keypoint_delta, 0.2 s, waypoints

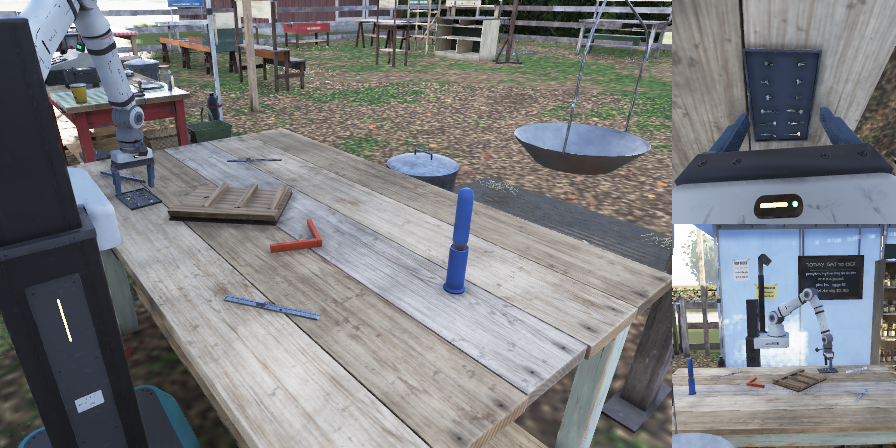R -632 536 1377, -10 100 1, -67 -6 -74, 95. Base. Camera 578, 0 44 90, 100 0 0

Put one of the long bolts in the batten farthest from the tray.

R517494508407493461503488525 B501500500
